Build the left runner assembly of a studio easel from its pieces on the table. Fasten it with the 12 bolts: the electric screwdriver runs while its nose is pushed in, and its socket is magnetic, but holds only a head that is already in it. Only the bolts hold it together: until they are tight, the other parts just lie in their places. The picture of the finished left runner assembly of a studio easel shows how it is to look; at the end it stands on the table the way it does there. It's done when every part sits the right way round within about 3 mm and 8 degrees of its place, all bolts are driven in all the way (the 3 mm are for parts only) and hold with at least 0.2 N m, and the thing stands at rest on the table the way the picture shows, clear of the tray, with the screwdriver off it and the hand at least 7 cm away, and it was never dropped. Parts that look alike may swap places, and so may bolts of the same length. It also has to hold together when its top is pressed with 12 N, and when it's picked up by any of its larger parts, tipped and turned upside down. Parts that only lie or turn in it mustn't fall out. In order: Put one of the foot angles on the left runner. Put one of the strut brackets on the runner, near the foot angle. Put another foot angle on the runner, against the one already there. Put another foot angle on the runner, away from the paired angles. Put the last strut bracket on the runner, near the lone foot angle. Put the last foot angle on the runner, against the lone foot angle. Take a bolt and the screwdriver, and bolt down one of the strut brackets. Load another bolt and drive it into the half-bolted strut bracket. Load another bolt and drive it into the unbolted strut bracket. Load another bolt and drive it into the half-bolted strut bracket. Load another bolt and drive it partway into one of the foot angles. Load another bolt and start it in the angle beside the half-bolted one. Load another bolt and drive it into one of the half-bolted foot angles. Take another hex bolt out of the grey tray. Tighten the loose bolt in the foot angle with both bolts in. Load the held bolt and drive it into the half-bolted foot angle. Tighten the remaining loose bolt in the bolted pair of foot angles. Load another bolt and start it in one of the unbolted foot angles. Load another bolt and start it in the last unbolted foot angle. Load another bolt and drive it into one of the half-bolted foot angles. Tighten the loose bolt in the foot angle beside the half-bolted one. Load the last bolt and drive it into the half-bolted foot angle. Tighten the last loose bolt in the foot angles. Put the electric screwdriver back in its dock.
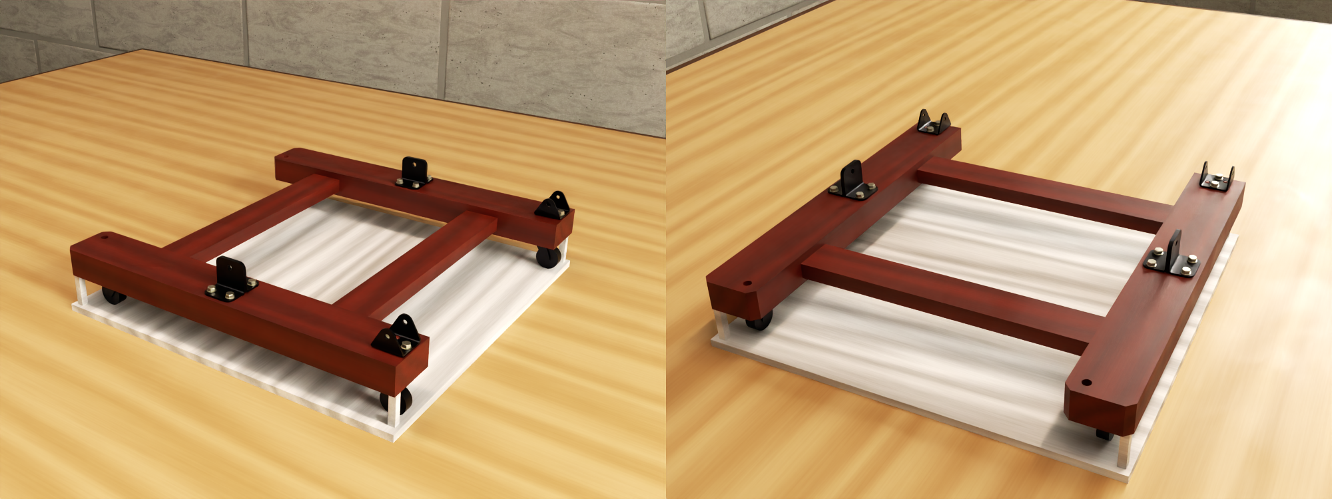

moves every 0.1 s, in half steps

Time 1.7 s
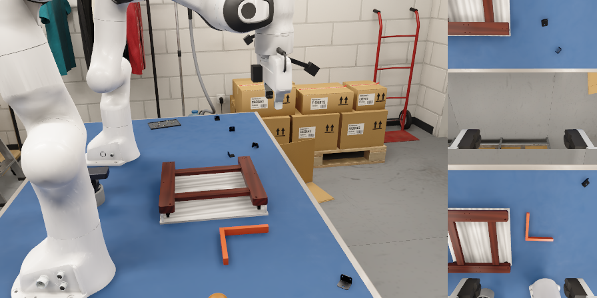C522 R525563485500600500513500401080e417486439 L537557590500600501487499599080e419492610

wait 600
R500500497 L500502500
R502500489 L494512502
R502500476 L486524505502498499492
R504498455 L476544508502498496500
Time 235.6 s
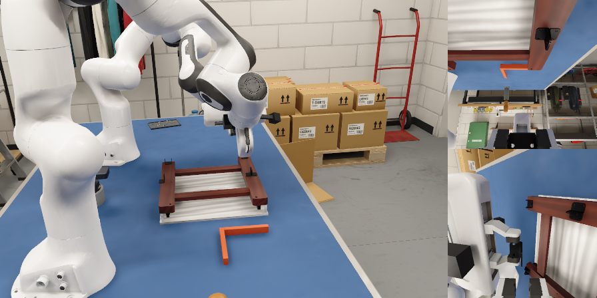C522 R505595529490563577508577437012e429489448 L504603540510563423599499513025e440527661

R497506510
R497516520
R497526530500502500500
R495528534
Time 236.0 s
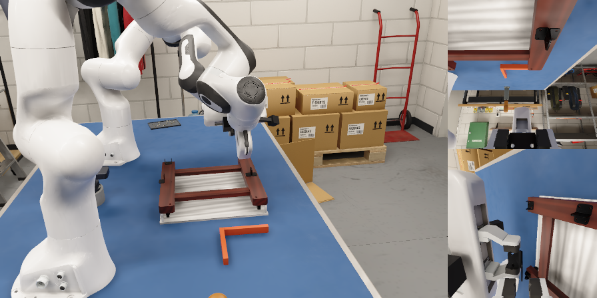C522 R504598533490563577508577437012e431490452 L504603540510563423599499513025e440527661

R497524530498502501500e509510533
R500516520
R497510512
R499502506
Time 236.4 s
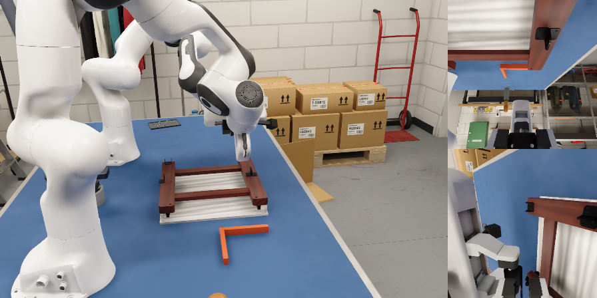C522 R504602537490564576507577437012e433492457 L504603540510563423599499513025e440527661

R500500503
hold
R500500500500500500488
R500500500
hold
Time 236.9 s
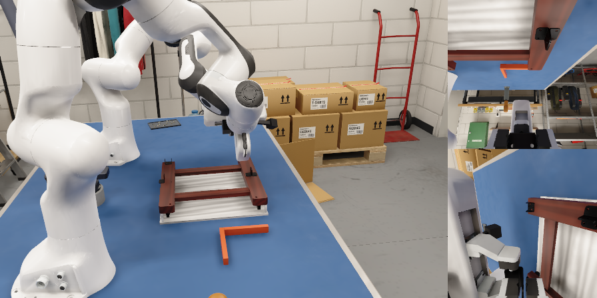C522 R504602538490564576507577437007e433492457 L504603540510563423599499513025e440527661

hold
hold
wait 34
L500500500500500500516
hold
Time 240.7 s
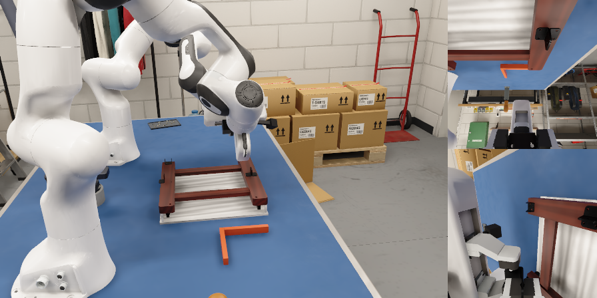C522 R504602538490564576507577437001e433492457 L504603540510563423599499513033e440527661

hold
hold
L500498503
L499492508
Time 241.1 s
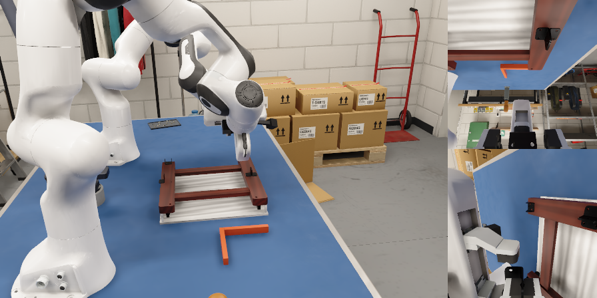C522 R504602538490564576507577437001e433492457 L503603540510563423599499513041e440527662

L499486518
L496478528
L497474532
L498480531503500500500
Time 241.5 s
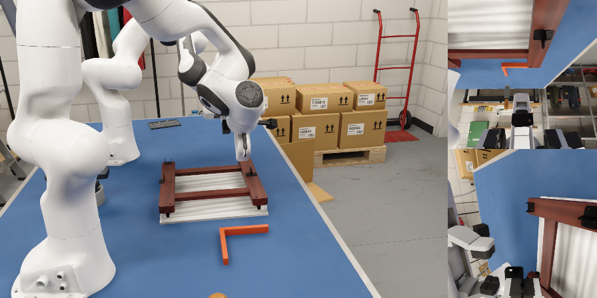C522 R504602538490564577507577437001e433492457 L503598546511563423599499513041e435526666

R499498498 L499490536506500501500
R497496492500498497500 L498496548511500502500
R493494488500494490500 L500500567520500503500
R489492481497484480500 L499502586525500504500
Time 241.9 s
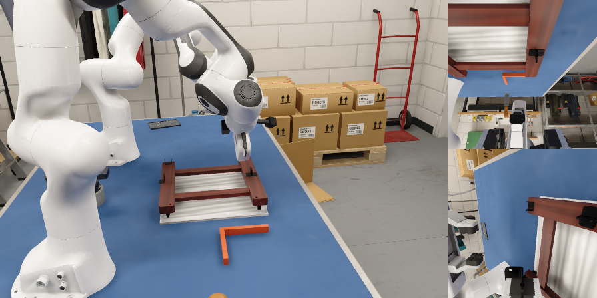C522 R503601536491564576513577437001e432491456 L503598558510571431599499513041e426521669

R481496481496470468500 L499504600528500504500
R475502483494460455500 L500508607531500505500
R470510490494452448500 L500510607532500506500
R469512495492448446500 L498512608531500505500
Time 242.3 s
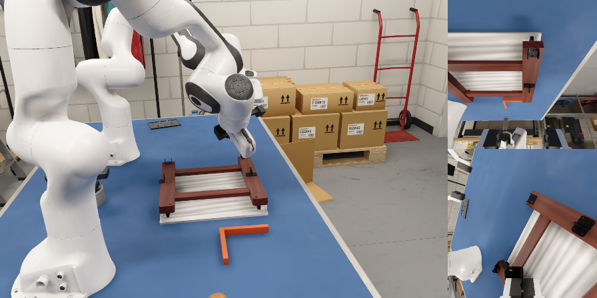C522 R498602533491569571550565443001e429489452 L503599577508583446599499513041e412513670

R469516495492446446500 L498512608531500505500
R469514495492444446500 L500510607531500505500
R469512495492442449500 L501508606531500505500
R469512498492442452500 L502508608531500505500e473468470
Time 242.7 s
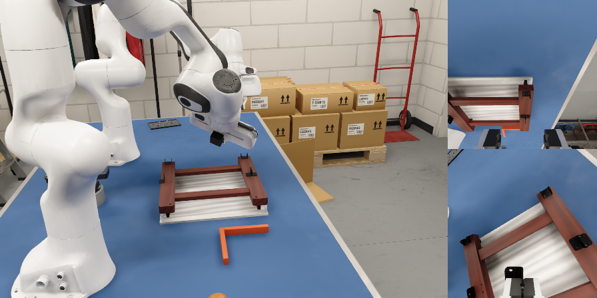C522 R491605532492578563593529476001e426489451 L502602603505594467599499513041e403507667

R468514497492440452500 L502508608532500506500
R469514495491440454500 L504508606532500506500
R470512497492438456500 L503508602531500505500
R470514497491436457500 L501508596528500504500
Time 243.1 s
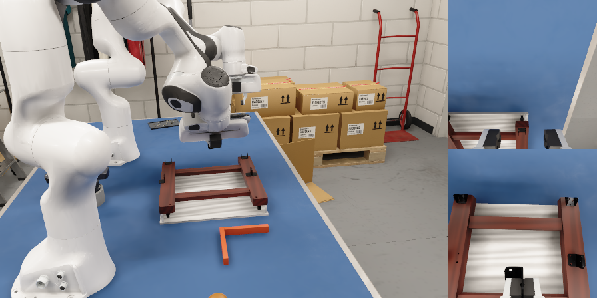C522 R485607531493583555599498515001e424488451 L503603623502599486599500513041e399501660

R470514497491436457500 L500506584524500502500
R469514498490436460500 L501504559518500501500
R469514498490434463500 L502502536511500502500
R469516498489434466500 L500502517506500501500
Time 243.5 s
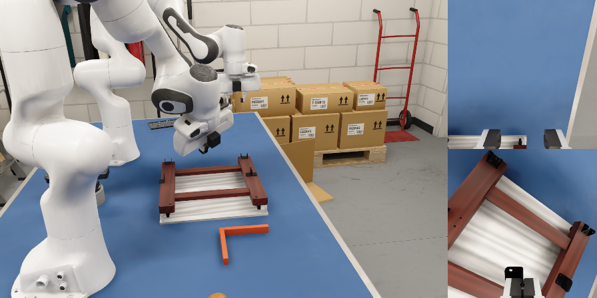C522 R478611530495589545570472565001e422488451 L503604637500600499599500513041e399499657

R472516499491434467500
R470516500490432470500
R470516500490432470500
R470514500489432471500
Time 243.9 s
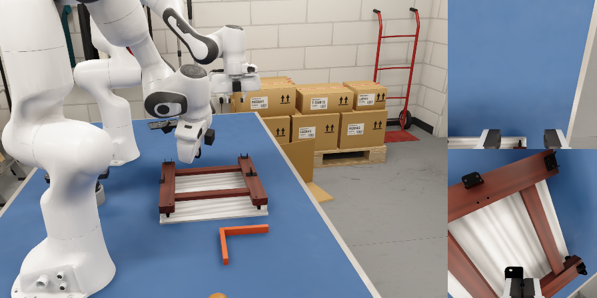C522 R472614530496593535521466592001e421488452 L503605637500600500599500512041e399499656

R469514498490430473500
R469516498489428476500
R470516497489428478500
R469516498490428480500
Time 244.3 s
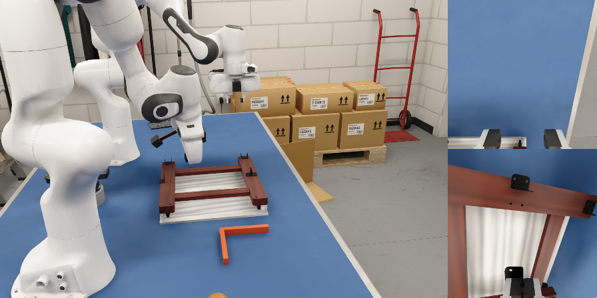C522 R465617530497597525464475590001e421488453 L503605637500600500599500512041e399499656

R469514498489426481500
R470514497488426484500
R472512496489428486500
R470514497489426488500
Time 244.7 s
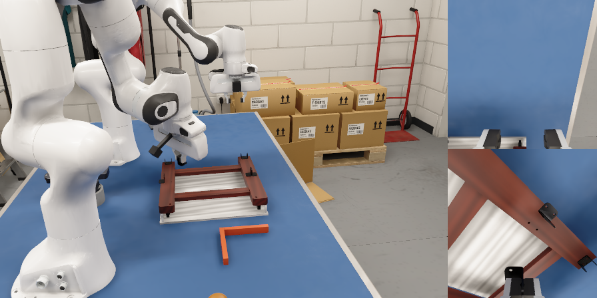C522 R459620530498599516424488564001e420488454 L503605637500600500599500512041e399499656

R472514499489430488500
R478512497490446493500
R483508497492460496500
R487506500493464498500
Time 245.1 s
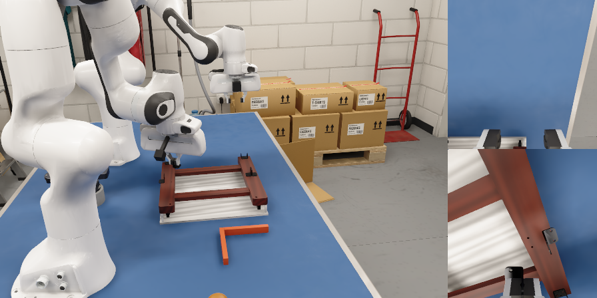C522 R455622529499600508403497526001e420489455 L503605637500600500599500512041e399499656

R486510498493462498500
R483516497493456498500
R482518499493456498500
R487516500494470499500
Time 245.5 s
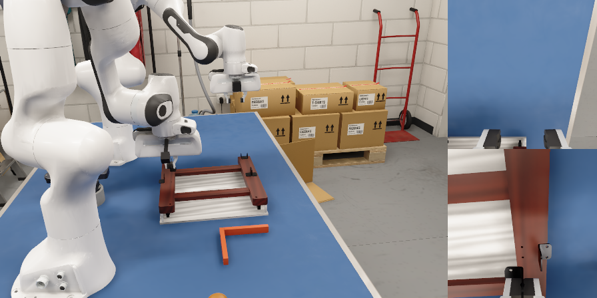C522 R451626529500600502400500491001e421489457 L503605637500600500599500512041e399499656

R493512500497486500500
hold
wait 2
R500500500500500500500
hold
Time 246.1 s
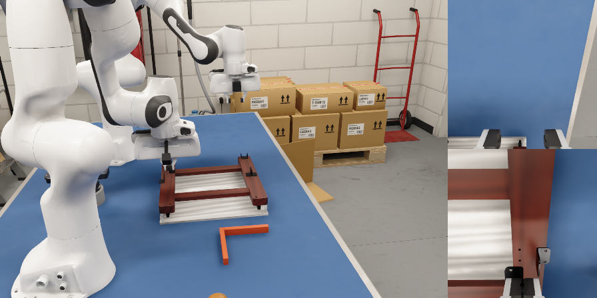C522 R450627529500600501401500488001e421490459 L503605637500600500599500512041e399499656

hold
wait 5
R501504502
R501512502
R502522499e520508517
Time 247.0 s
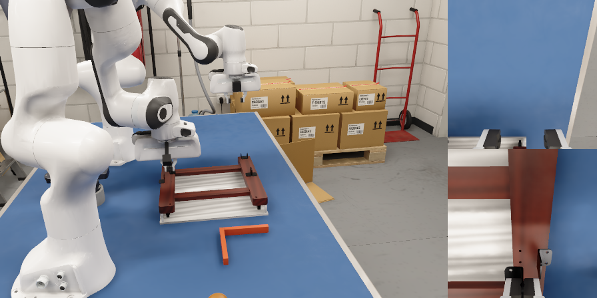C522 R450628529500600501401500488001e422490460 L503605637500600500599500512041e399499656

R502530499502500499500
R500528500
R499520498 L500500500
R499510498
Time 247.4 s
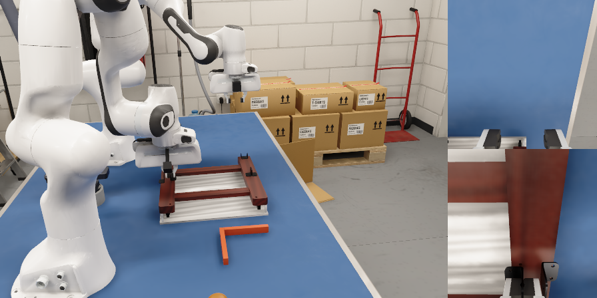C522 R450634529500600501401500488001e426492464 L503605637500600500599500512041e399499656

R499506498
R500504500
R500504500
R500504500
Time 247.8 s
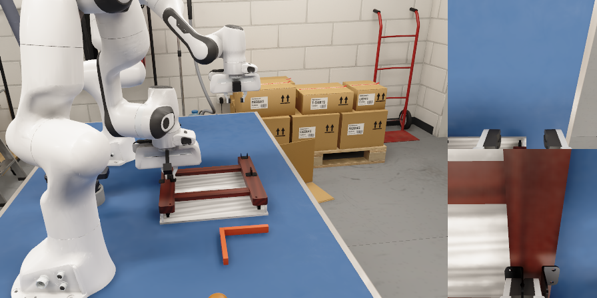C522 R450635529500600502401500488001e427493465 L503605637500600500599500512041e399499656

R500504500
hold
R500504500500500500514
R500502500500500500507
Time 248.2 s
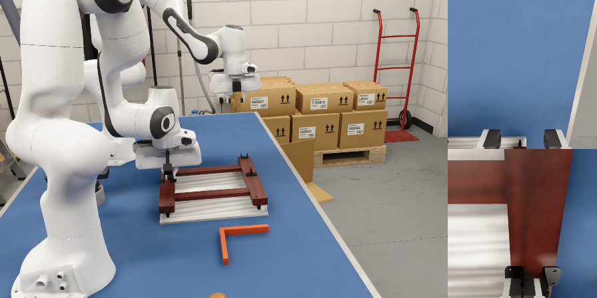C522 R451635529500600502401500488009e427493465 L503605637500600500599500512041e399499656

hold
hold
hold
hold
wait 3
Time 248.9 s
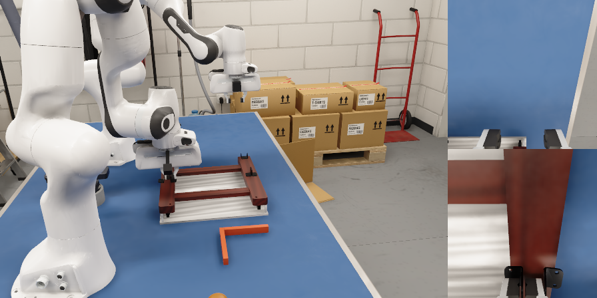C522 R450635529500600502401500488005e427493465 L503605637500600500599500512041e399499656

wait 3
R499500498
R499492498
R500484500
R501472502
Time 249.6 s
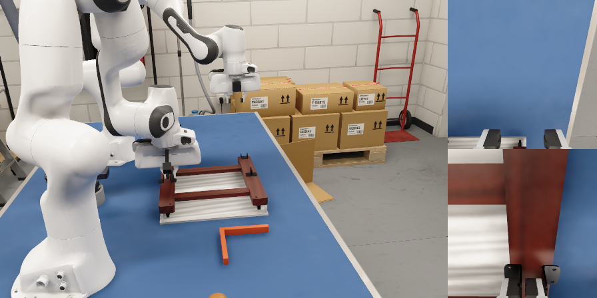C522 R450633529500600502401500488005e426492464 L503605637500600500599500512041e399499656

R501468502
R501472502
R498484501
R498492501
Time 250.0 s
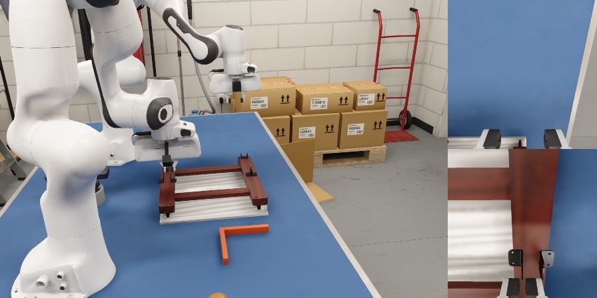C522 R450628529500600502401500488005e423490459 L503605637500600500599500512041e399499656

R500498500498500501507
R497500500
R494500499499500498520
R490500497499500498500
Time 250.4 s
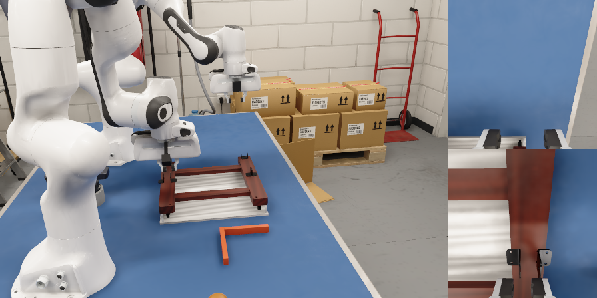C522 R450628529500600501401500488024e422490459 L503605637500600500599500512041e399499656

R490498497498500501507
R493500498
R496500498
hold
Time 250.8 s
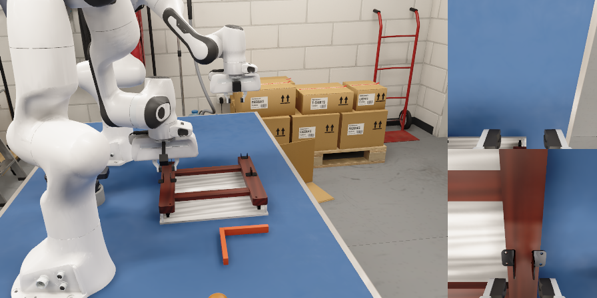C522 R448628528500600500401500488031e422490459 L503605637500600500599500512041e399499656

hold
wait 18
R498506501
R498514501
R500524500
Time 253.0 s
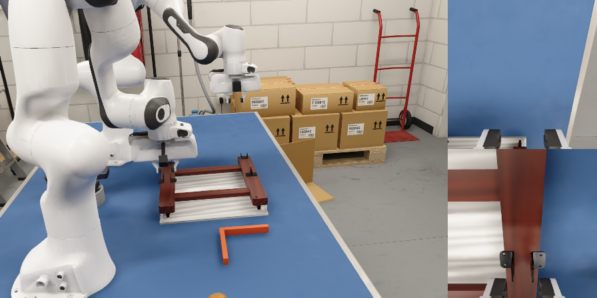C522 R448628528500600500401500488031e423490460 L503605637500600500599500512041e399499656

R500532500
R500528500
R500518500
R500510500
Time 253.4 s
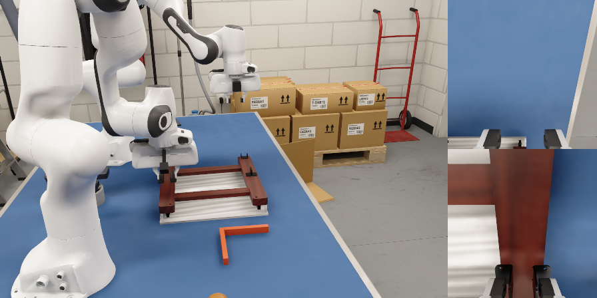C522 R448634528500600500401500488031e426493464 L503605637500600500599500512041e399499656

hold
R500504500
R500504500
R500504500
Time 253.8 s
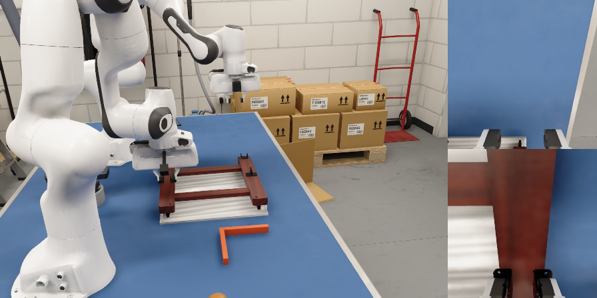C522 R448635528500600500401500488031e427493465 L503605637500600500599500512041e399499656

R500502500
R500502500
R500500500500500500482
R500500500
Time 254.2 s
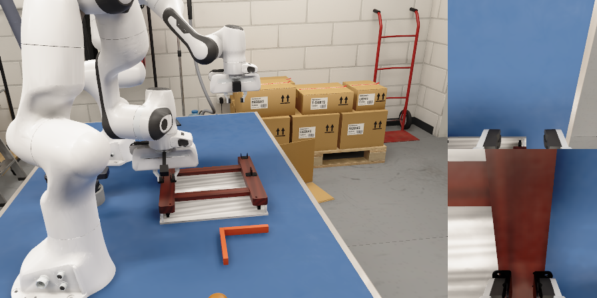C522 R448636528500600500401500488031e427493466 L503605637500600500599500512041e399499656

hold
hold
hold
R500502500500500500495
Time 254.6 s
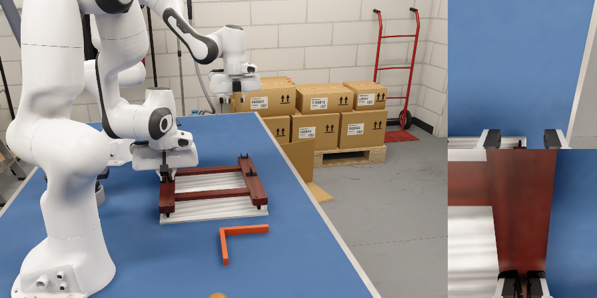C522 R448636528500600500401500488013e427493466 L503605637500600500599500512041e399499656

hold
hold
R500500500500500500494
hold
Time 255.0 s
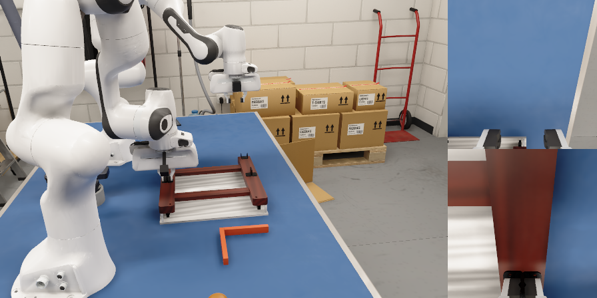C522 R448636528500600500401500488003e427493466 L503605637500600500599500512041e399499656

hold
hold
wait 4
R500498500500500500514
R500498500500500500509
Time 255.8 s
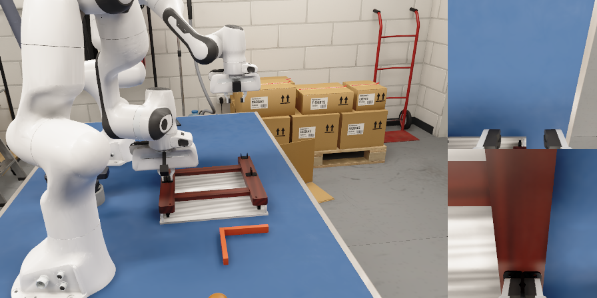C522 R448636528500600500401500488003e427493466 L503605637500600500599500512041e399499656

R500500500
hold
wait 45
L498502501
L495510504498498501500
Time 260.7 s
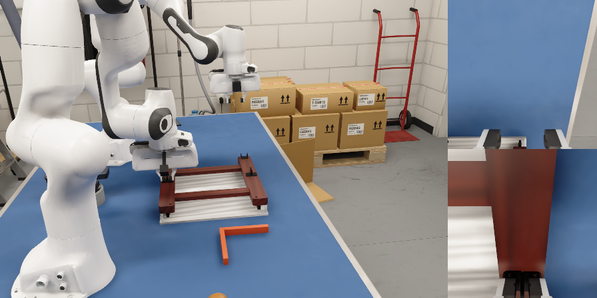C522 R448636528500600500401500488012e427493466 L503605637500600500599500512041e399499656

L488522511496498505500e506500498
L483532517495496506500e508500497
L478542524493496508500e509500498
L470550530490494507500e510500497
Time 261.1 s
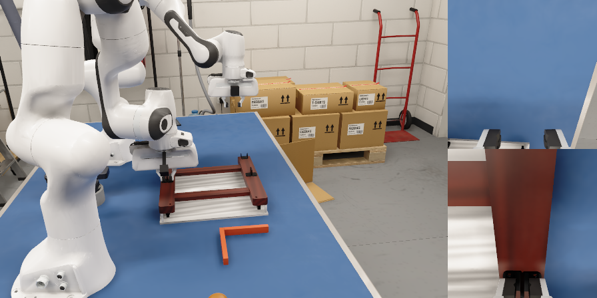C522 R448636528500600500401500488012e427493466 L500610639497600497599504515041e401499656

L463556537490492507500e510500497
L455558543492490509500e510500497
L448560551492488509500e512500496
L444560559492486506500e511498494
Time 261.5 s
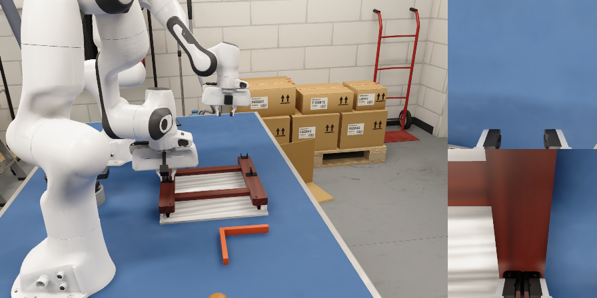C522 R448636528500600500401500488012e427493466 L490624649490599489597512521041e403499656

L436558565492484506500e510498493
L431552571494482505500e508496491
L425546577497480502500e506496491
L421540581501478502500e503494488
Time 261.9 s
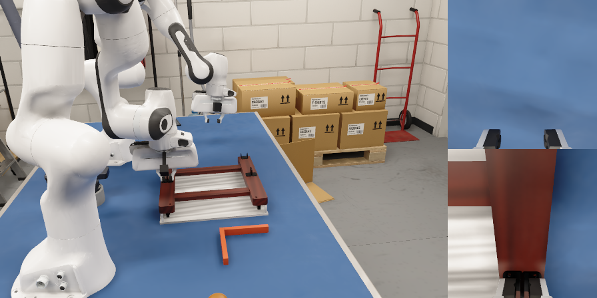C522 R448636528500600500401500488012e427493466 L476635664489598482593517533041e405499655

L417532583504478499500e502492486
L413522584506478498500e499492486
L411514585509478498500e497490485
L411506581510478497500e497490485
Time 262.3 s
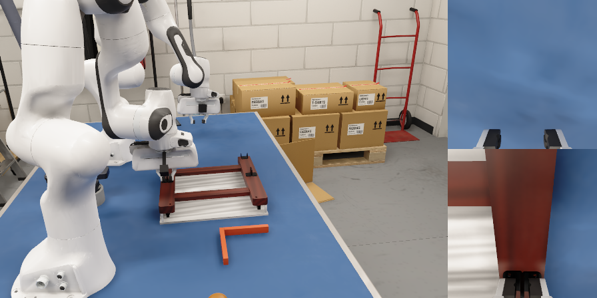C522 R448636528500600500401500488012e427493466 L458641683493598483587514548041e404498653

L413500577510478497500e495490484
L415494570512480499500
L419490562514480499500e492490486
L423488554513482498500
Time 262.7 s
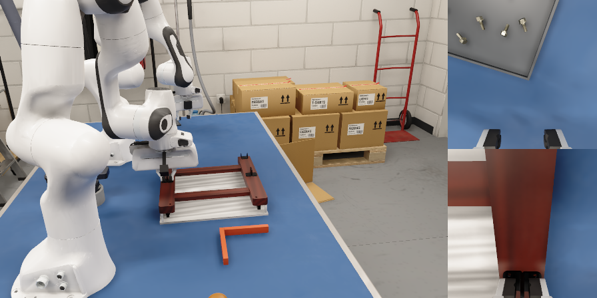C522 R448636528500600500401500488012e427493466 L439640698498600490578508562041e402496650

L434486546512486499500e495492486
L441488538512488499500
L454488529510490500500e497494490
L461492521507490500500
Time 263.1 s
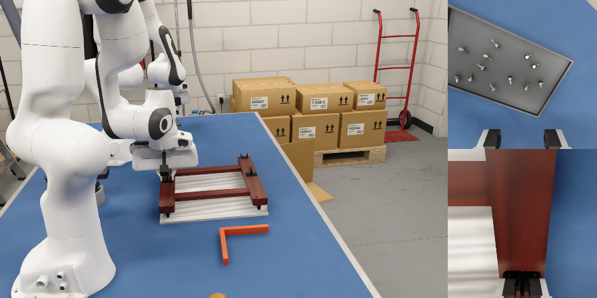C522 R448636528500600500401500488012e427493466 L426637706501600498572501569041e400494648

L478494514
L488496507
L497498502501500502500
hold
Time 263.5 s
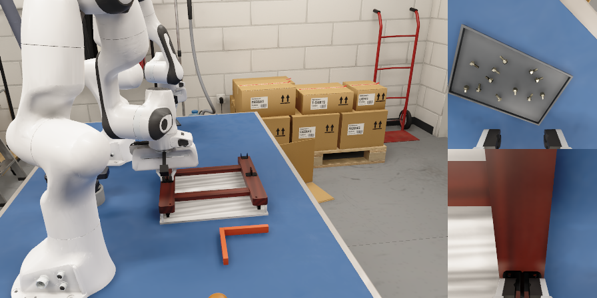C522 R448636528500600500401500488012e427493466 L423636708501600500570500571041e399494647

hold
hold
hold
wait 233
L500500500500500500493
